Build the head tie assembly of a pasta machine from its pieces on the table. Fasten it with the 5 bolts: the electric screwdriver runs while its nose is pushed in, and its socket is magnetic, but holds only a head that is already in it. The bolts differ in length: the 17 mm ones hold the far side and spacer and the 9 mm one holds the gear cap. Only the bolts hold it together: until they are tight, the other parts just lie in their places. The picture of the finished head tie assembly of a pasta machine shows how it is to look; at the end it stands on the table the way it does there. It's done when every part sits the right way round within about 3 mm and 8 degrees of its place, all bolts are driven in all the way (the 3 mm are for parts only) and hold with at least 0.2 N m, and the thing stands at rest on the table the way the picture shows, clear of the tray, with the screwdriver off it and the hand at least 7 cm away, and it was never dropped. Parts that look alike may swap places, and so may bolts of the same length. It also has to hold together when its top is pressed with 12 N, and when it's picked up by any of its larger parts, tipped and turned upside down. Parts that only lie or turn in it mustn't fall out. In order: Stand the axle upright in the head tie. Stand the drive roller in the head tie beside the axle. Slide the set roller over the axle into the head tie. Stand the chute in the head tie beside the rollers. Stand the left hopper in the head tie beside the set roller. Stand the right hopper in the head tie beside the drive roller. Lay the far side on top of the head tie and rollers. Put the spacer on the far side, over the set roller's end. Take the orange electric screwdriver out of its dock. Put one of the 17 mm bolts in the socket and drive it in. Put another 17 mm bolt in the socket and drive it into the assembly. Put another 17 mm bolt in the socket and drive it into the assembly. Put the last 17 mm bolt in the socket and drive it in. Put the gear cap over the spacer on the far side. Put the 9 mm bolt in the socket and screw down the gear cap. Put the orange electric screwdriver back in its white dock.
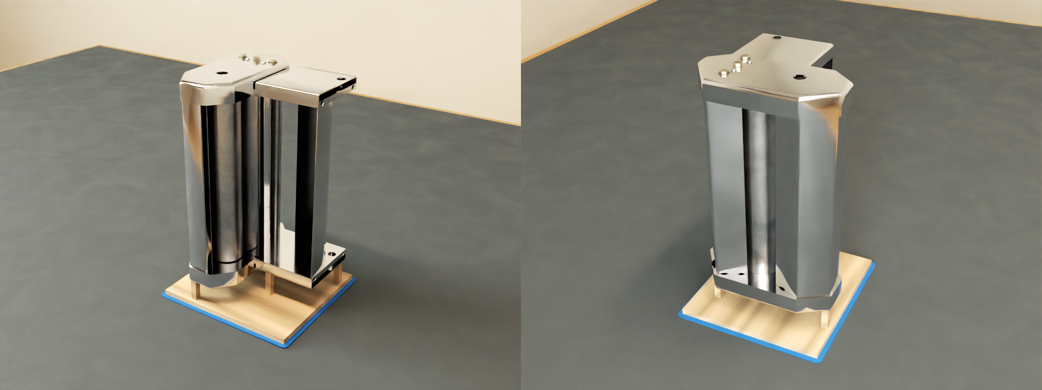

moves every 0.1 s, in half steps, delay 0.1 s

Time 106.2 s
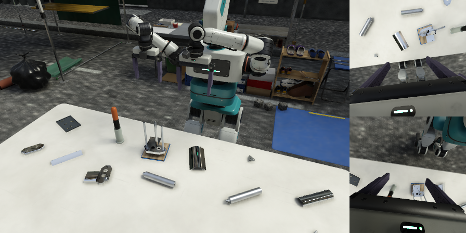C535 R460645553499600501592501461128e437588624 L517633496499600500407499537128e589588506

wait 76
R500496500 L500496500
R500484500e500484500 L500484500e500484500
R500470500e500468500 L500470500e500468500
R500458500e500456500 L500458500e502456499
R500450500e500448500 L500450500e502448499
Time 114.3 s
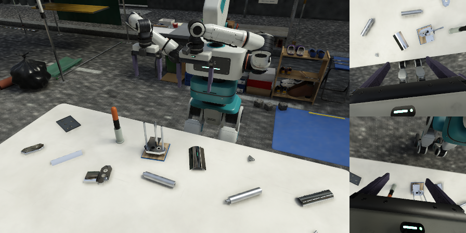C535 R460640553499600501592501461128e437585624 L517628496499600500407499537128e589584506

R500442500e497440500 L500442500e500440497
R500438500e497436500 L500438500e502436496
R500438500e493432501 L500438500e502432493
R501442502e489432499 L500442500e502432487
R500448500e486434499 L498448501e501436483
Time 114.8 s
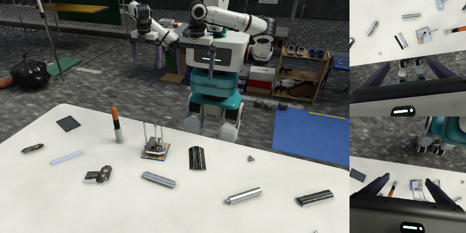C535 R460623553499600501592501461128e439570624 L517612496498600500407499537128e589569508

R500458500e483442499 L498458501e503442482
R500472500e482454500 L499470498e503454479
R500486500e483470499 L499484498e503470479
hold
hold
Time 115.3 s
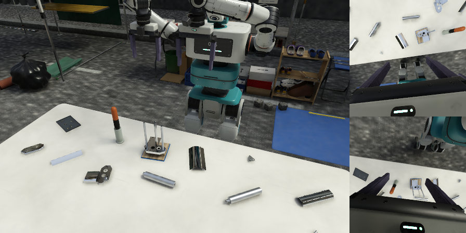C535 R460615553499600501592501461128e438559624 L517603496499600500407499537128e589558507

hold
L500498500
hold
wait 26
R498500501
R496500501500504500500
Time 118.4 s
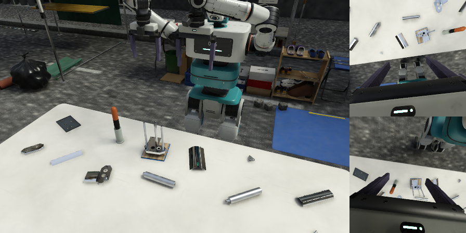C535 R460615553499600501592501461128e438559624 L517603496499600500407499537128e589558507

R491500502497508500500
R485500505497514500500
R481500506497518500500e501504520
R477500507494522500500
R475502508494526500500e501510528
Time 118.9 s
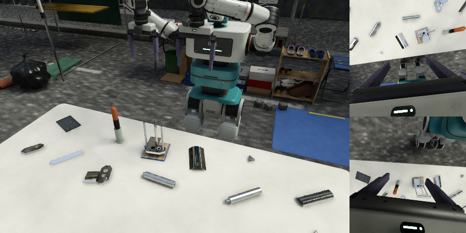C535 R457615554500600499588500452128e437560627 L517603496499600500407499537128e589558507

R471504509494530500500
R468504512493532498500e499518533
R466506513492536497500
R466508513492540497500e498524534
R465512512492540494500e500524534
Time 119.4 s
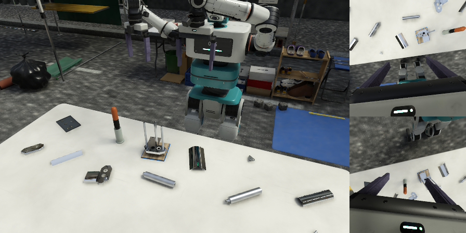C535 R449616557501600492569494428128e437566635 L517603496499600500407499537128e589558507

R468514512491542492500
R469518511492544491500e495538531
R470522508492544488500
R474524504492544488500
R479526500492544488500
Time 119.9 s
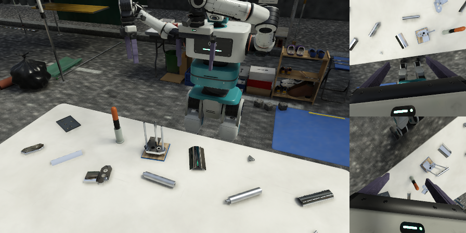C535 R440620559504598482534482408128e435576644 L517603496499600500407499537128e589558507

R483530496493542485500e492544515
R489532491494540484500e487552506
R494532484496538483500e485550497
R497532479497538484500e485548492
R503532473497536484500e484546487
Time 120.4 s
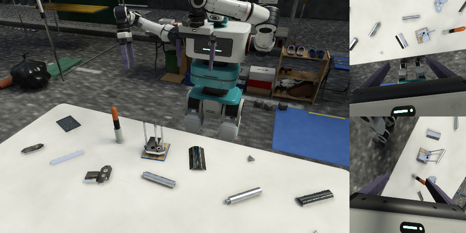C535 R436628557510596473491474404128e432589647 L517603496499600500407499537128e589558507

R508530469497534484500e483544480
R511526464498532486500e483536475
R515524463501530486500
R517520462501528489500
R516518460501526492500
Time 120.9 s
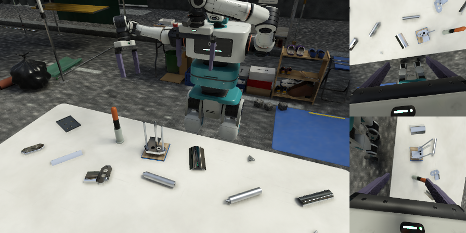C535 R438636548515593468457477413128e428600641 L517604496499600500407499537128e589559507

R518514460502524493500e483516459
R518510460503524495500e485508458
R517508462503524497500e489498462 Le500500500
R517506464502522499500
R514494461501526502500e492482460
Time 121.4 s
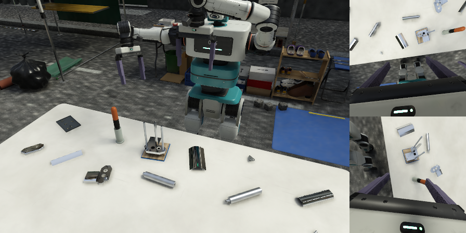C535 R442641538513593467437482424128e424604631 L517603496499600500407499537128e589558506

R513494460503528503500
R509498471501522504500e495476470
R503500479501520504500e497476479 Le498508501
R501496480500518506500
R497490481500520506500e501476480
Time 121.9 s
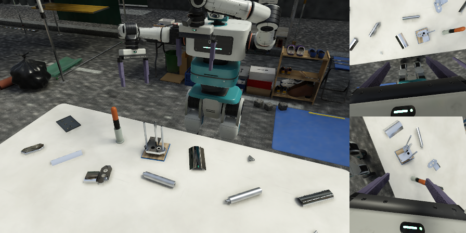C535 R445641529503594466423481439128e422598622 L517603496499600500407499537128e590557506

R497492484500518506500 Le500498503
R494492490498514507500
R493496492497512505500e501480492
R493496492498512504500 Le502500499
R493494492498510504500e505482493
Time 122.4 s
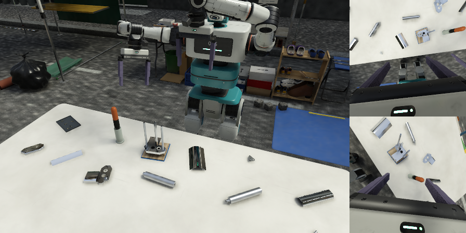C535 R444639526492594466415476453128e422592617 L517603496499600500407499537128e589557506

R495496494498508504500
R496494495500506503500
R497498500501504502500
hold
hold
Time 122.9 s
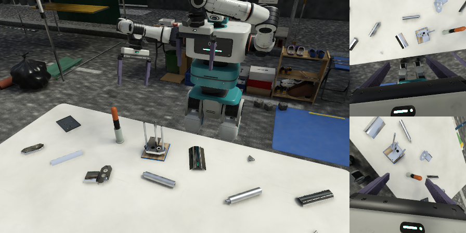C535 R442637524487593466413473459128e423589615 L517603496499600500407499537128e589558507

hold
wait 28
R503500497 L503500500 B498500505
R508500488500498500500 L510500496500498500500 B495500516
R517500474498494501500 L525498492500494500500 B492500529
R528498465498490501500e505478469 L535500488500490500500 B489500540
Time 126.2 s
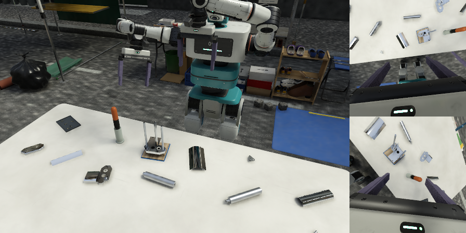C535 R445637521488593466414473457128e423589612 L520603496499600500406499535128e592558508

R531498463500490500500 L538500489500490500500 B486499549
R529498467500492500500 L535498491500490500500 B484499558
R527500474500492500500 L533498495500492500500 B482499565
R529500478499492498500 L530500498500494500500 B480499571
R525500483499494498500 L524500500500494500500 B479498574
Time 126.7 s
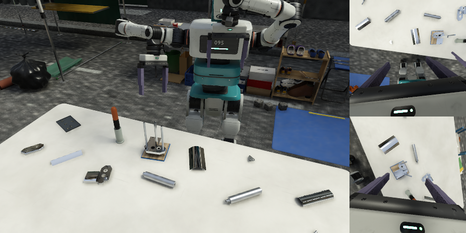C535 R474637500498593464430473434128e429584583 L554603497499600500400499507128e622558524

R516500488498496501500 L517500501500496500500 B479498575
R508500493 B479499574
R502500499 B480499571
R495498504 L497500500 B481499566
R484500506499502498500 L487498498502502499500 B483499560
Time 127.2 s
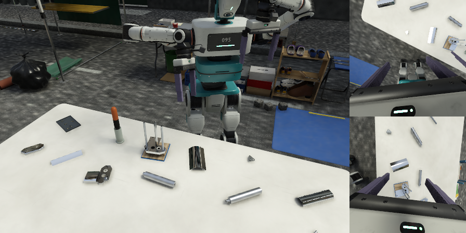C535 R513637489509593465454472415128e445583555 L590604512499600499403498475128e647559557

R475500508500504497500 L479500494502504499500 B486499552
R470500508502506499500 L474500491500506500500 B488499542
R463502506500508500500 L471500488500508500500 B491500531
R458502510500510500500 L468500488499510498500 B495500519
R454500511500510500500 L464500486499510498500e468494488 B499500508
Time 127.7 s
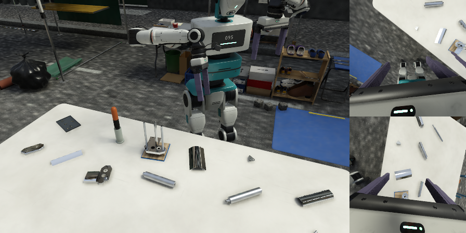C535 R529637491515593466466473410128e452585546 L603603524499600500408499462128e650559578

R453500509500510500500 L463502485500510500500 B507500501
R463502509500508500500 L471502488500508500500 B519500499
R481502503501504502500 L487502491 B532500499
R495504497 L498502491 B544500500
R499502496 L500502494 B553500501
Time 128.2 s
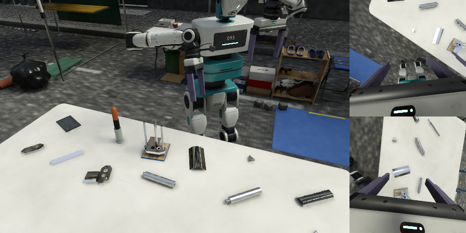C535 R523637487513593465461472412128e449589544 L598603515500600499405499468128e646558569

R499502498 B558500500
B560500500
B559500500
L500500500 B555500500
B548500500
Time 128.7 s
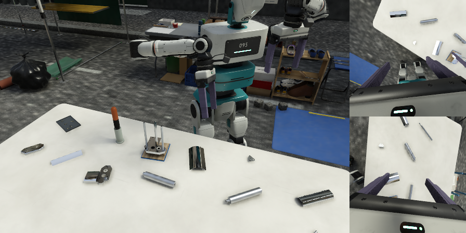C535 R533637456512593465461473412128e459589513 L608603484499600499405499467128e656558539

B538500500
B526500500
B513500500
B503500497
R492498507499502498500 L493498504500502500500 B499500491
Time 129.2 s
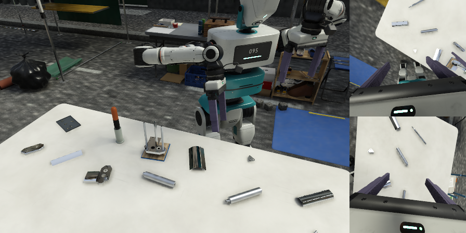C535 R539638438512593466461473412128e465589496 L614604466499600500405499467128e662558521

R481498509499504498500 L485498497500504500500 B500500482
R470500508500506500500 L477500491500506500500 B501500472
R464502510500508500500 L470502489500508500500 B502500463
R465500514500508500500 L468502493500508500500 B503500455
R466500516500508500500 L470500496500508500500 B503500447
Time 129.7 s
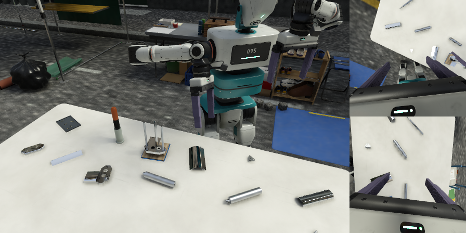C535 R522637445508593464450473418128e455592510 L600603463499600500402499480128e653559513

R471500515501508502500 L475500495500508500500 B502500441
R475500517501506502500 L476500500499506498500 B502500435
R478500517500506500500 L479498503497504500500 B503500430
R481500514 L480498501498504501500 B503500426
R485500513500504500500 L484500500500504500500 B503500424
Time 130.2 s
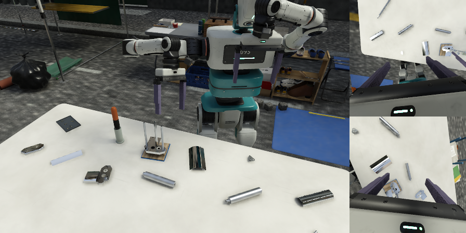C535 R487637466497593463427473437128e442597546 L567603460499600500400499510128e630559496

R489500512 L489502502500504500500 B503500422
R494500508501502502500 L493500504 B503500421
R497500505 L494500502 B503499421
B503499423
R500500497 L502500499 B503500426
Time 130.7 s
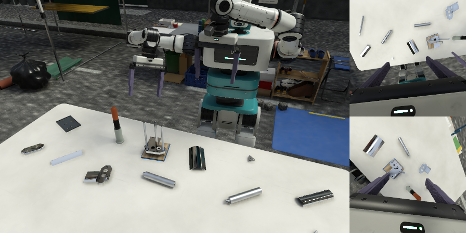C535 R458637500485593466411472464128e441599589 L531603468499600500409499542128e602560484

R503500492 L509500495 B502500430
R508500488500498500500 L512500492500498500500 B502500435
R507500483500496500500 L512500492500496500500 B502500440
R506500479500496500500 L513500491500496500500 B502500447
R507500475500494500500 L517500486501494502500 B502500454
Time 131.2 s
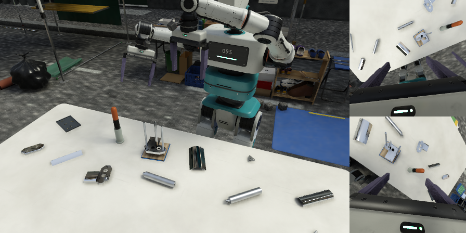C535 R444637531477593471405472487128e450597621 L507604482499600500422500563128e579560478

R509498471500494500500 L518500484501494502500 B502500462
R508500469500494500500 L520500483500494500500e522492489 B501500471
R507500465500492500500 L520500480500492500500 B501500480
R508500464500492500500e491474474 L521498479500492500500 B500500489
R508498461500492500500 L521500479500492500500
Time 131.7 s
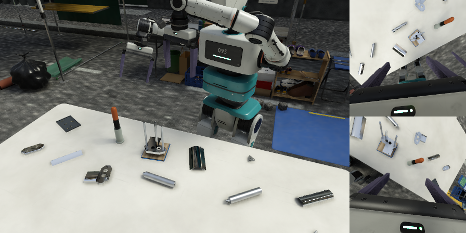C535 R441637540475593473404473494128e455594631 L501603487499600500427499569128e572559474

R508498467500494500500 L521500482500494500500
R506502479500496500500 L515500487500496500500
R501500489 L508500493
hold
R502500499500498500500 L500500500500498500500
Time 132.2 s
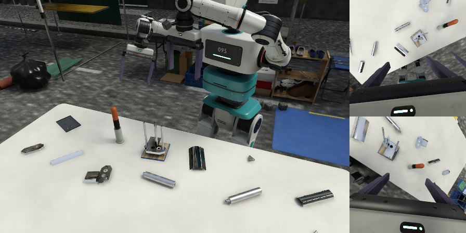C535 R443637534476593472404473490128e454589626 L505603483499600500424499565128e577558470

R502500499 L500500500
hold
hold
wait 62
L508508491500496500460
L523522472501488502460
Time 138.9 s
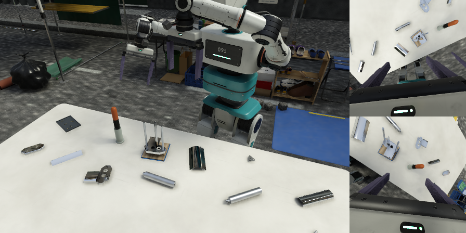C535 R443637533477593472404473489128e454589626 L505603483499600500424499565128e577558470

L540534455503480503460
L550540441503474503500
L554544434504470502460
L556546433504468502460e571522457
L559548433504468502475
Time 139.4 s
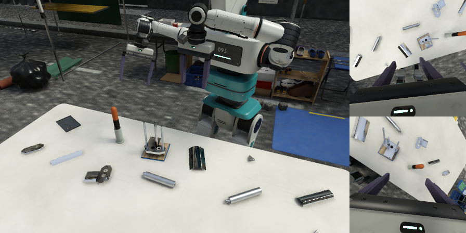C535 R443637533477593472404473489128e454589626 L516613470496600502412496548075e591562458

L563548438504468502500
L564548439504466502500
L564546439503464503500e578526477
L562544441503464503500
L558544439503464503500
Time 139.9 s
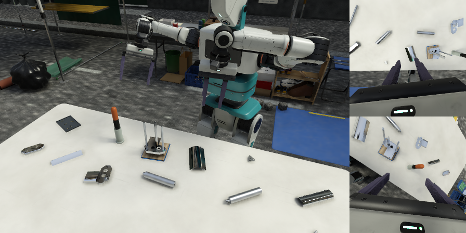C535 R443637533477593472404473489128e454589626 L534626452492600504402492517050e613570449

L557546440504464502500
L557542443504464502500
L556540446504466502500e559526501
L556542446503466503500
L554542446501464502500
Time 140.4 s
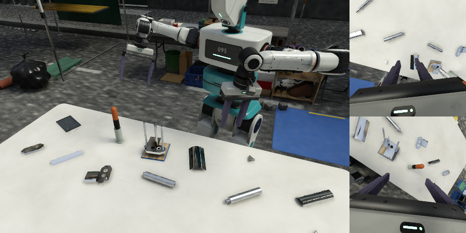C535 R443637533477593472404473489128e454589626 L550638436488599504402489482050e631579447

L552540447504464502500
L552538447503464503500
L551538446503464503500
L551538448503464503500
L552538447503464503500
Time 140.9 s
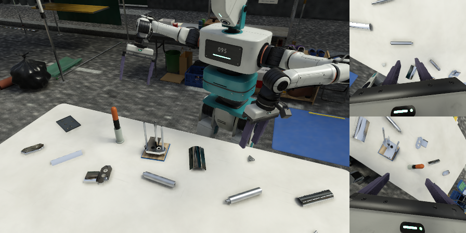C535 R443637533477593472404473489128e454589626 L565650421484599503415487449050e645588448

L554538446503464503500e530516511
L552538447503464503500
L549536450503466503500
L547536451504466502500
L545536451503464503500
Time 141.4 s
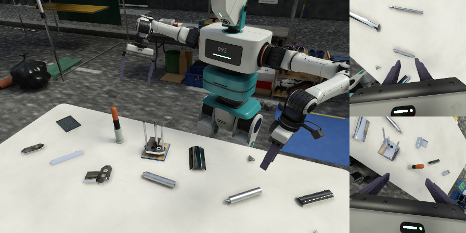C535 R443637533477593472404473489128e454589626 L580660407480598500438487423050e653593451

L543536452501464502500
L543534452501464502500
L545534451503464503500
L546536452503464503500
L541536456503464503500
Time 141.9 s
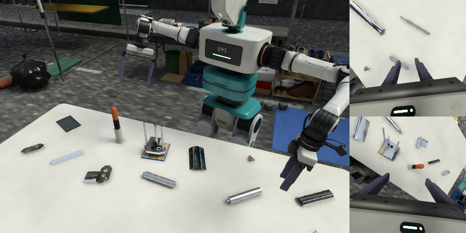C535 R443637533477593472404473489128e454589626 L593670394478598496468489406050e656597452

L538536459503464503500
L538534459503464503500
L537534460503464503500
L534534460503464503500
L531536463503466503500e484502490
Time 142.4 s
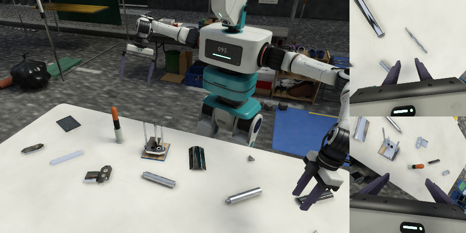C535 R443637533477593472404473489128e454589626 L604680382477597492503492400050e654600451

Re500502500 L528536462503466503500
L525536462501464502500e477510488
L521536466501464502500
L516534470503464503500
L515536474503464503500
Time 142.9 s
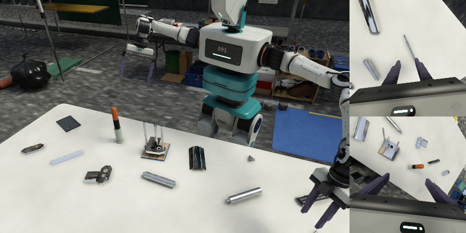C535 R443637533477593472404473489128e454588626 L612690372478597487536496407050e648603448

L506536479501470502500
L499536490501482502500
L497528497
L499514498500498500500
hold
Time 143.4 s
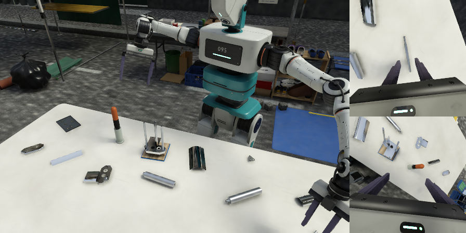C535 R443637533477593472404473489128e454588626 L613700368479597485556499417050e642608446

hold
hold
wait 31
L499506498500500500486
L499522496
L496534495
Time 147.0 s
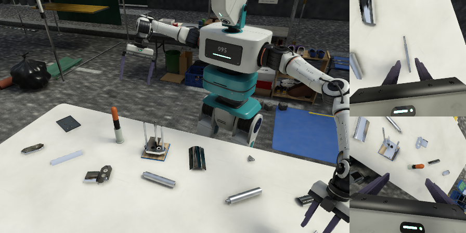C535 R443637533477593472404473489128e454588626 L613701368479597485557499418050e642608446

L493540495
L493540495
L493540495
L493536495
L492532494
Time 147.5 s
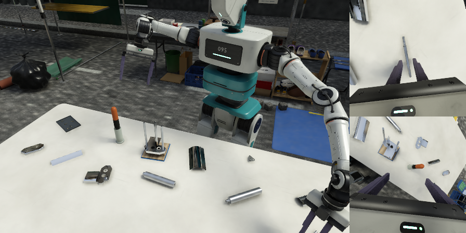C535 R443637533477593472404473489128e454588626 L612711367479597485556499417036e634616444

L492528494
L493522495
L495514497e484516500
L496510498
hold
